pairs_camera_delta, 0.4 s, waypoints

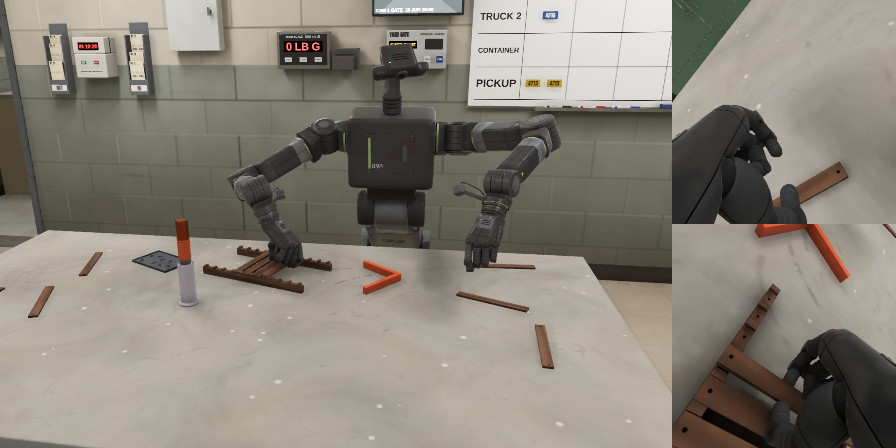R -142 118 1582, -14 93 34, 88 27 -38, 7, tips 18 31 106, 18 61 108, 6 45 63, -10 43 56, -22 42 51. L 337 111 1398, 1 95 32, 54 -27 80, 18, tips 17 -24 106, 17 -70 107, 6 -44 74, -10 -40 66, -21 -39 60. Base. Camera 618, -1 -95 -31

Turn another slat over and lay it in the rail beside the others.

R: position x=+1 y=+4 z=+0 rotation rx=+0.1 ry=+0.0 rz=-0.3 grip=-3 thumb thumb_x=+0 thumb_y=+1 thumb_z=+0 index index_x=+1 index_y=-2 index_z=-1 middle middle_x=+0 middle_y=+0 middle_z=+0 ring ring_x=+0 ring_y=+0 ring_z=+0 little little_x=+0 little_y=+0 little_z=+0 | L: position x=+0 y=+0 z=+0 grip=-1 thumb thumb_x=+0 thumb_y=+0 thumb_z=+1 index index_x=+0 index_y=+0 index_z=+0 middle middle_x=+0 middle_y=+1 middle_z=-1 ring ring_x=+0 ring_y=+0 ring_z=-1 little little_x=+0 little_y=+1 little_z=+0 | base forward=+0 left=+0 turn_left=+0.0
